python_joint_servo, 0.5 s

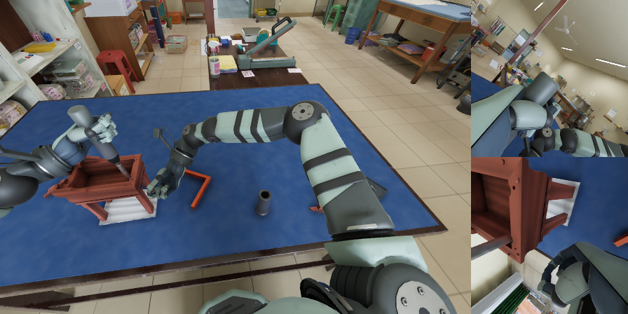R joints 105 18 59 81 8 -59 60, 446 84 924, -62 78 8, 8 16 -98, 0, tips 15 34 90, 16 43 91, 5 37 56, -8 35 50. L joints 134 48 26 111 -46 -12 19, 495 74 1116, -24 -97 11, -97 23 -6, 0, tips 30 -55 85, 17 -30 59, 5 -30 58, -7 -27 54. Torso joints 625. Base. Head -23 48. Camera 128 -29 1356, 62 -26 -74, -38 -92 0
right.servo_j([1.839, 0.311, 1.021, 1.409, 0.135, -1.030, 1.052])
right.gripper.move(0.000)
right.move_thumb(0.015, 0.034, 0.090)
right.move_index(0.016, 0.043, 0.091)
right.move_middle(0.005, 0.037, 0.056)
right.move_ring(-0.008, 0.035, 0.050)
left.servo_j([2.339, 0.846, 0.460, 1.938, -0.811, -0.205, 0.335])
left.gripper.move(0.000)
left.move_thumb(0.030, -0.055, 0.085)
left.move_index(0.017, -0.030, 0.059)
left.move_middle(0.005, -0.030, 0.058)
left.move_ring(-0.007, -0.027, 0.054)
torso.move(0.625)
base.move(0.000, 0.000, 0.000)
head.move(-0.394, 0.837)

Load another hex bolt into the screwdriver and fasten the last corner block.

right.servo_j([1.840, 0.312, 1.021, 1.411, 0.135, -1.029, 1.051])
right.move_thumb(0.015, 0.035, 0.089)
right.move_index(0.016, 0.042, 0.090)
right.move_middle(0.005, 0.037, 0.057)
left.servo_j([2.338, 0.843, 0.456, 1.942, -0.809, -0.201, 0.326])
left.move_thumb(0.029, -0.058, 0.083)
left.move_index(0.018, -0.037, 0.045)
left.move_middle(0.004, -0.039, 0.045)
left.move_ring(-0.009, -0.038, 0.044)
head.move(-0.392, 0.837)
